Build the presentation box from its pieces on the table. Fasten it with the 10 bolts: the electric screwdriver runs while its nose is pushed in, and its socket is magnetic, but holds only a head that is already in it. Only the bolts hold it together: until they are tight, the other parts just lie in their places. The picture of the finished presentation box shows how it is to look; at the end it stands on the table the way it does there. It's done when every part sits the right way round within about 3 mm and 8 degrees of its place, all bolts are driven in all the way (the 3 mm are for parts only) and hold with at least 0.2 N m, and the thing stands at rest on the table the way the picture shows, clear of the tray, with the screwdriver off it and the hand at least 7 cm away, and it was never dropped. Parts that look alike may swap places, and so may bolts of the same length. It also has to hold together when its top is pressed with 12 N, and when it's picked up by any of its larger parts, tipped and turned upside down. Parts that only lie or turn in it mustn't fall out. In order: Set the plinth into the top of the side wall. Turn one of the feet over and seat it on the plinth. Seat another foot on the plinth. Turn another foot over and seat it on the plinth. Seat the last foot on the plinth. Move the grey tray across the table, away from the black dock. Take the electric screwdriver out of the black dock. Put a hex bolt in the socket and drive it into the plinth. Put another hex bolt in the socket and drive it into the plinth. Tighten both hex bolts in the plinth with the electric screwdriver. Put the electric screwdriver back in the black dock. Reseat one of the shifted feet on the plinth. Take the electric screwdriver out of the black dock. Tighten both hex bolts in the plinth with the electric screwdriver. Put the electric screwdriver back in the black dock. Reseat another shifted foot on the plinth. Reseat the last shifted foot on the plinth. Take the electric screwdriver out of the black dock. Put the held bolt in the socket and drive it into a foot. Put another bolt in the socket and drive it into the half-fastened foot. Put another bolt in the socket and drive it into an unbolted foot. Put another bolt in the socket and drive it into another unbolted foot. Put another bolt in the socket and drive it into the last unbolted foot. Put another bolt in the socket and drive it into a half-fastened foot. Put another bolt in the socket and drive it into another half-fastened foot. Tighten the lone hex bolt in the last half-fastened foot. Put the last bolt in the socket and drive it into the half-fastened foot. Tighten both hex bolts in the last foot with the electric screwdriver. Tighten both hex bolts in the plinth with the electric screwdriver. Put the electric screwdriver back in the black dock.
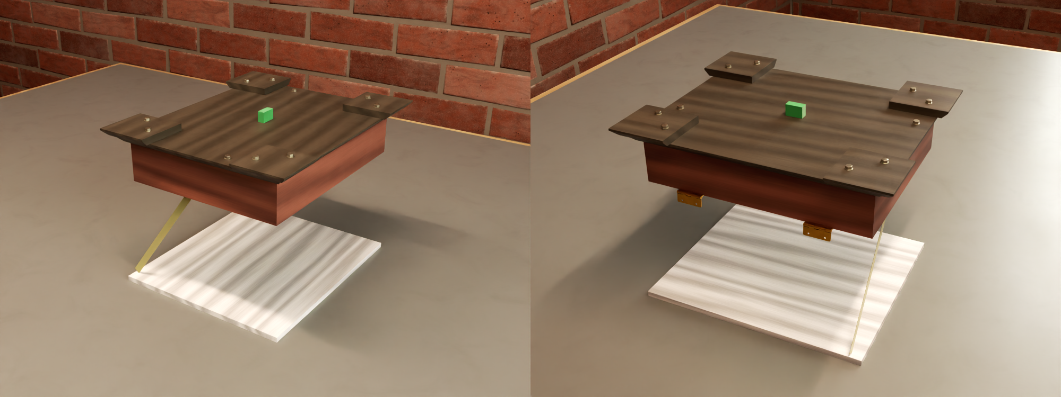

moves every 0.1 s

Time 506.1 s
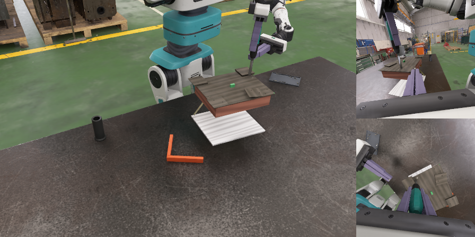C537 R571626529492600502476500403027e502557517 L578650559427514433433500574002e630627678

hold
hold
hold
hold
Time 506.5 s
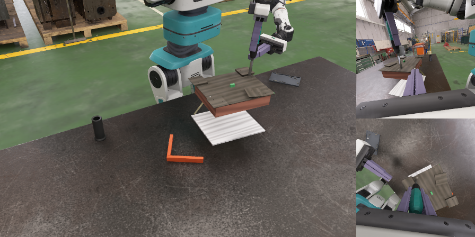C537 R571626529492600502476500403027e502557517 L578650559427514433433500574002e630627678

R501499500
R505500497
R510500494
R509500495
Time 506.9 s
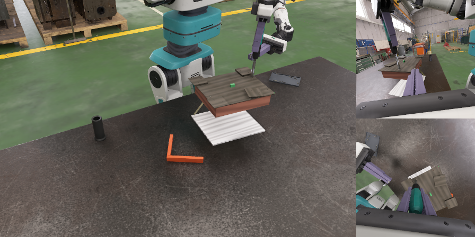C537 R574626527492600502476500403027e504558518 L578650559427514433433500574002e630627678

R504500498
R501501500
R501502500
R501501500500505500500
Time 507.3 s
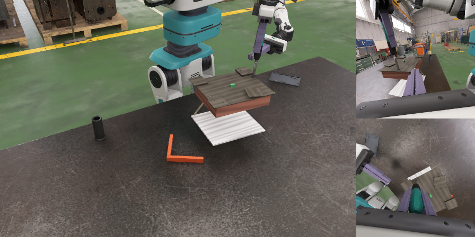C537 R575627527493600502475500403027e505559518 L578650559427514433433500574002e630627678

R500501500500511500500
R500501500500513500500
R500501501500513500500
R500501501500514500500
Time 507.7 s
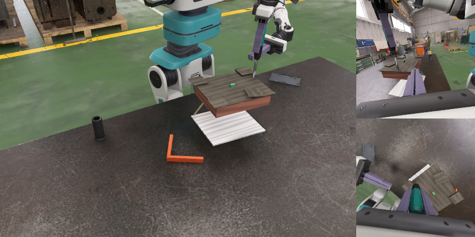C537 R575627527493600503456500410027e505558518 L578650559427514433433500574002e630627678

R499501500500514500500
R500501500500513500500e499496501
R501501499500513500500
R502501500500514500500
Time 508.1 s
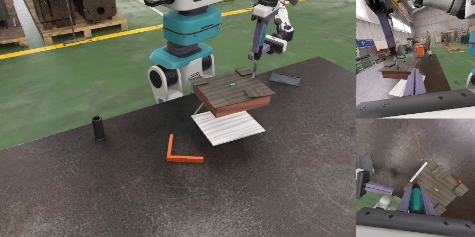C537 R575627527494600505438500421027e504557519 L578650559427514433433500574002e630627678

R502501501500514500500
R501501501500513500500
R500501501500513500500
R499501500501513500500
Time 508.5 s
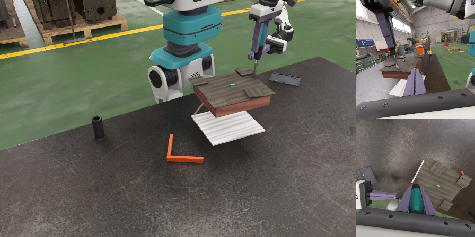C537 R575627527495600506424500436027e504556519 L578650559427514433433500574002e630627678

R499501499501514500500
R500502499500515500500
R501502500500516500500
R501501500500511500500
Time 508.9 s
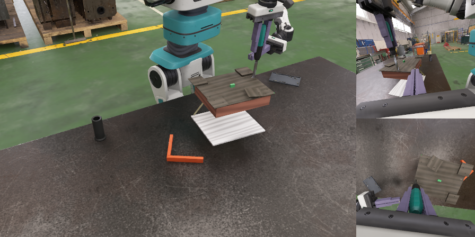C537 R575627527497600507411500455027e503555519 L578650559427514433433500574002e630627678

hold
R500502500
hold
hold
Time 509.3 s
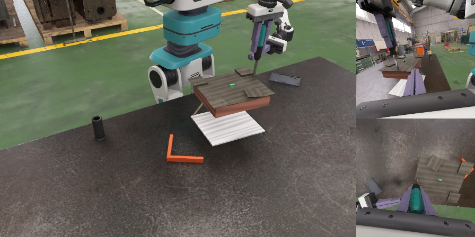C537 R575627527497600507410500456027e503555519 L578650559427514433433500574002e630627678

R500500500
R500499500
R500497500500498500500
R500496500500493500500
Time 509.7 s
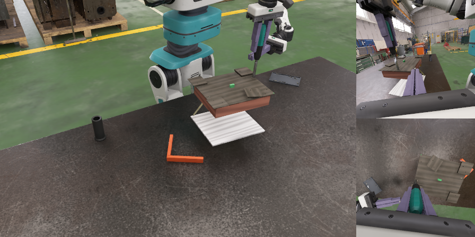C537 R575627527497600507411500454027e503555519 L578650559427514433433500574002e630627678

R499496500499486500500
R497497500499474499500
R495498500500464499500e499501499
R493499500500460500500
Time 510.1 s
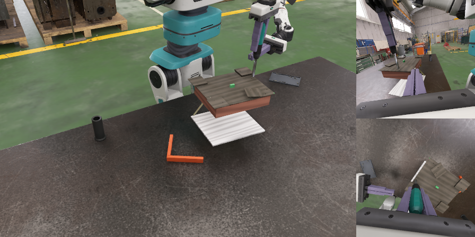C537 R574626527495600505439500420027e503556518 L578650559427514433433500574002e630627678

R494500500500462501500
R495500500500470501500
R497500500500480500500
R498499500500490500500
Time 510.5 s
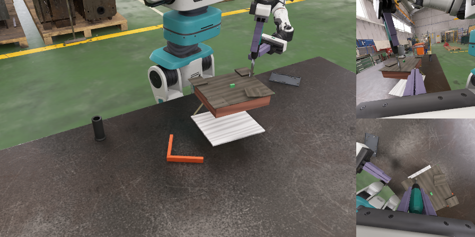C537 R572626527493600502476500403027e502557517 L578650559427514433433500574002e630627678

hold
hold
hold
hold
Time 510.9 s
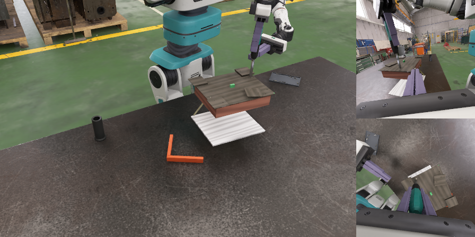C537 R572626527492600502476500403027e502558517 L578650559427514433433500574002e630627678

hold
hold
hold
hold
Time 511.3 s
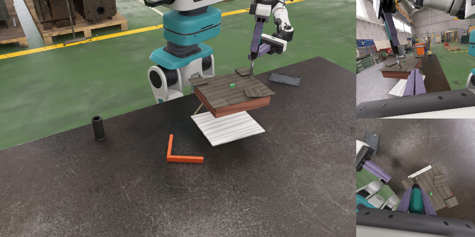C537 R572626527492600502476500403027e502558517 L578650559427514433433500574002e630627678

hold
hold
hold
hold
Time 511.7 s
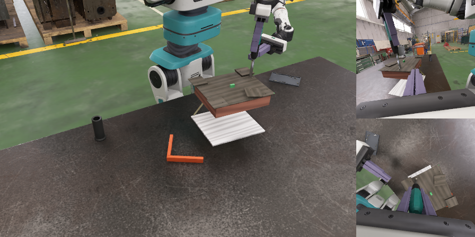C537 R572626527492600502476500403027e502558517 L578650559427514433433500574002e630627678

hold
hold
R501499500
R504500499
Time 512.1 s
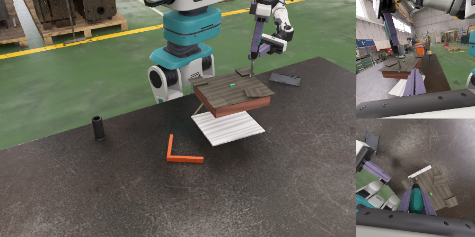C537 R572626527492600502476500403027e503558517 L578650559427514433433500574002e630627678

R506500498
R505500498
hold
R500501500
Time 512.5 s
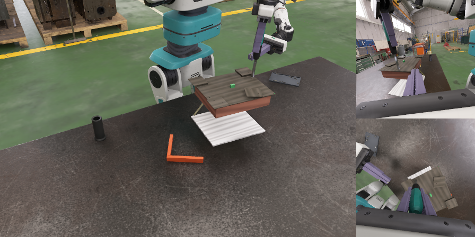C537 R574627526492600502476500403027e504558518 L578650559427514433433500574002e630627678

R500502500500501500500
R500501500500506500500
R500500500500511500500
R500501500500513500500
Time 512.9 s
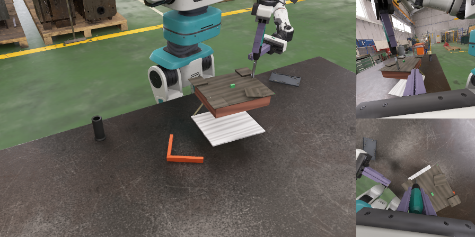C537 R574627526493600503465500406027e504558518 L578650559427514433433500574002e630627678

R500501500500513500500
R500501500500514500500
R501501500500514500500
R500502500500513500500
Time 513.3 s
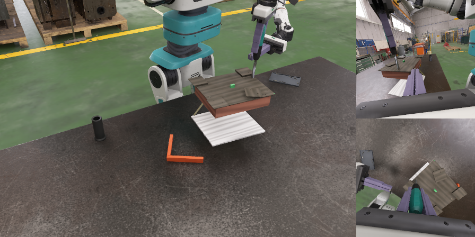C537 R574627527493600505446500416027e504558518 L578650559427514433433500574002e630627678

R500502500500513500500
R499502500500514500500
R498502500500514500500
R498501500500513500500e497495501
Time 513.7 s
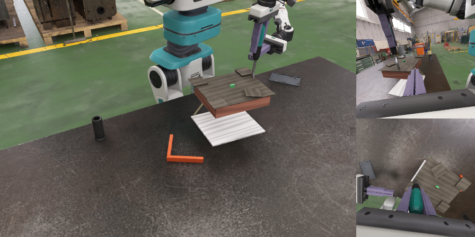C537 R573627527495600506430501429027e503557518 L578650559427514433433500574002e630627678

R500501499500513500500
R501502500500513501500
R502502500500514501500
R501502500500516500500
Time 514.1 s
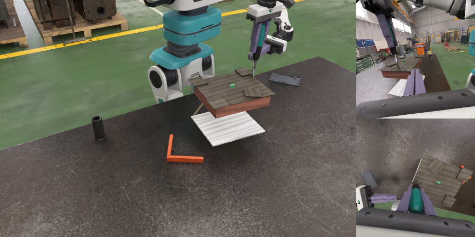C537 R574627527496600507416500445027e503556518 L578650559427514433433500574002e630627678

R499503500500516500500
R499503500500510500500
hold
hold
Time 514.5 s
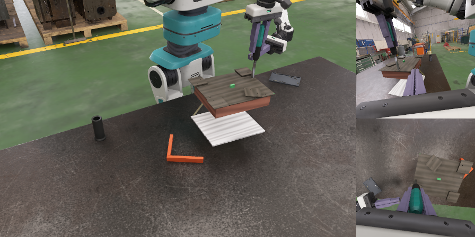C537 R574627527497600507410500456027e502555518 L578650559427514433433500574002e630627678

hold
R499502500
R499501500
R500499500
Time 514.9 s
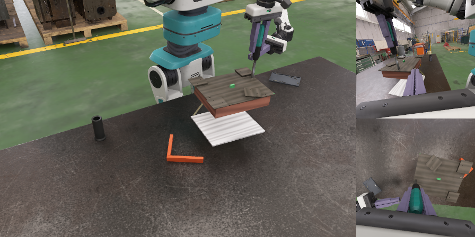C537 R574627527497600507410500456027e501555518 L578650559427514433433500574002e630627678

R500497500500497500500
R500496500499492500500
R499496501499483500500
R497497501500471499500
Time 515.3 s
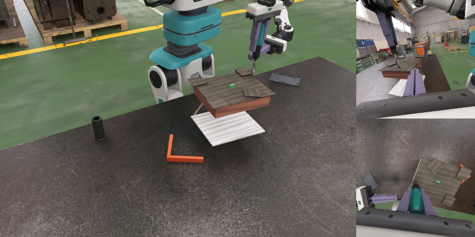C537 R573626527496600506421500439027e502555518 L578650559427514433433500574002e630627678

R495499500500463499500
R495499500500461500500
R496499500500464501500e502502500
R497500501500471501500
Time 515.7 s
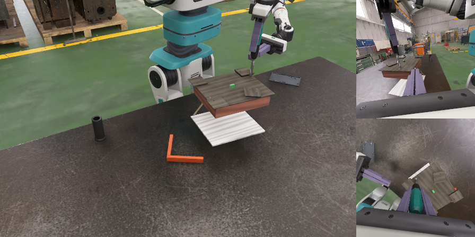C537 R571626527493600503465500406027e502557517 L578650559427514433433500574002e630627678

R499500501500482500500
R499499500500492500500
hold
R500499500
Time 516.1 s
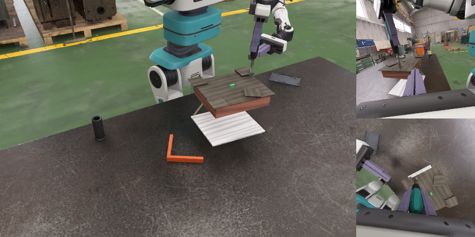C537 R571626527492600502476500403027e502558517 L578650559427514433433500574002e630627678

hold
hold
hold
hold
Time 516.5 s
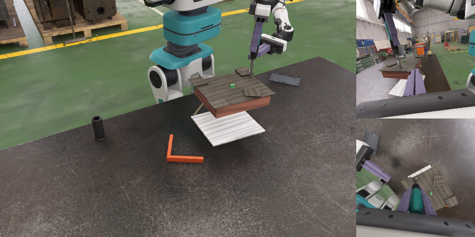C537 R571626527492600502476500403027e502558517 L578650559427514433433500574002e630627678

hold
hold
hold
R504500500
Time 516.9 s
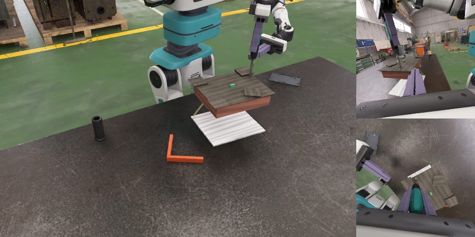C537 R571626527492600502476500403027e502558517 L578650559427514433433500574002e630627678

R509501499
R508501499
hold
R500500500
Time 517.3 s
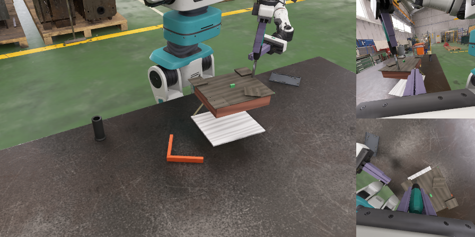C537 R574627527492600502476500403027e505558518 L578650559427514433433500574002e630627678

R500501501
R500501501500505500500
R500501501500510500500
R500501501500513500500
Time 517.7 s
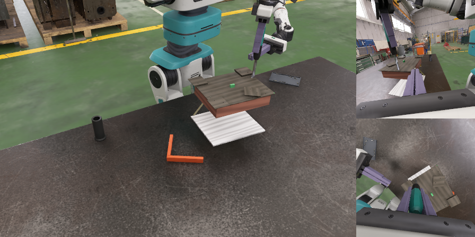C537 R574627527493600502467499406027e504558518 L578650559427514433433500574002e630627678

R501500501501513500500
R501501501501514500500
R501501502500514500500
R500501502500513500500
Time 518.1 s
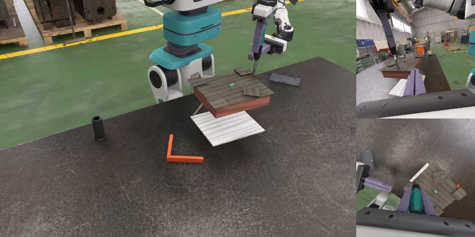C537 R574627528494600503447500415027e504557518 L578650559427514433433500574002e630627678

R499501501501513500500
R499501499501514500500
R500500498500514500500
R502499499500513501500
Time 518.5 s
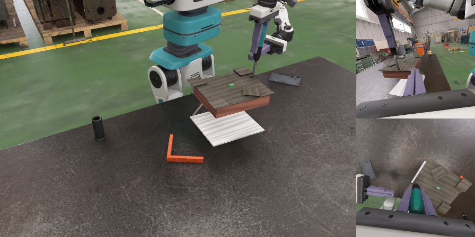C537 R574628527495600506431500428027e503557518 L578650559427514433433500574002e630627678

R503499501500513501500
R501498502500513500500e500494503
R499498503499513500500
R498499501500515500500
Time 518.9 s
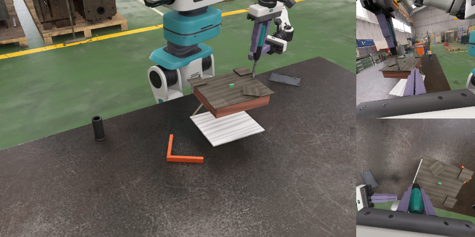C537 R575628528495600506417500444026e504556519 L578650559427514433433500574002e630627678

R500499499500517499500
R500499499500512500500
R500499500
hold
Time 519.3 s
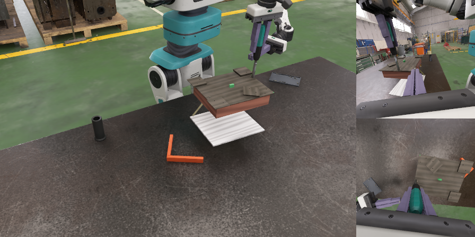C537 R575628528497600507410500456027e503555519 L578650559427514433433500574002e630627678

hold
hold
hold
hold
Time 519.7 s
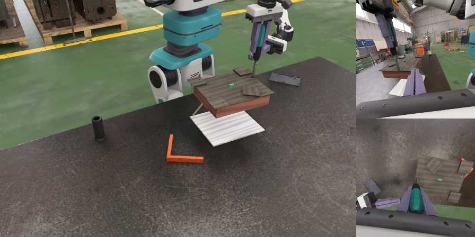C537 R575628528497600507410500456027e503555519 L578650559427514433433500574002e630627678

hold
hold
hold
hold
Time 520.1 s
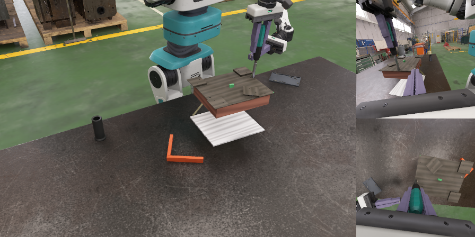C537 R575628528496600507410500456027e503555519 L578650559427514433433500574002e630627678

hold
hold
hold
hold
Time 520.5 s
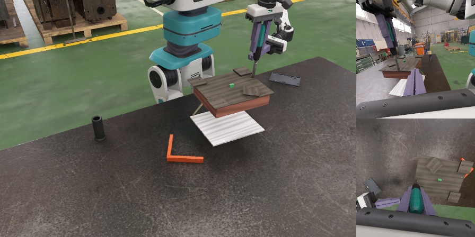C537 R575628528496600507410500456027e503555519 L578650559427514433433500574002e630627678

hold
hold
hold
hold
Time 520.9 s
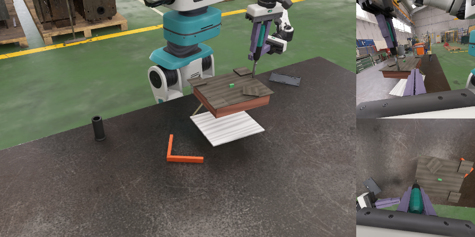C537 R575628528496600507410500456027e503555519 L578650559427514433433500574002e630627678

hold
hold
hold
hold
